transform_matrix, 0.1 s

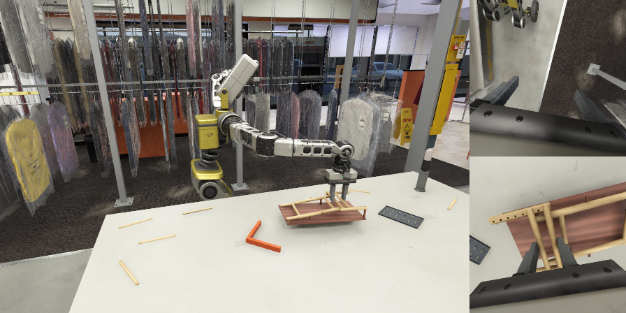R 370 -623 108, 1 0 -100, -99 16 -1, 37. L 361 439 416, 0 0 -100, -1 100 0, 110. Base. Camera -260 -1431 630, 23 91 -34, 97 -25 -2
right matrix: -0.162 -0.987 0.005 0.370 -0.987 0.162 0.001 -0.623 -0.002 -0.005 -1.000 0.108; gripper: 0.037
left matrix: -1.000 -0.008 -0.003 0.361 -0.008 1.000 0.003 0.439 0.003 0.003 -1.000 0.416; gripper: 0.110
base: 0.000 0.000 0.000

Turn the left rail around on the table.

right matrix: -0.016 -1.000 -0.003 0.360 -1.000 0.016 0.003 -0.619 -0.003 0.003 -1.000 0.108; gripper: 0.000
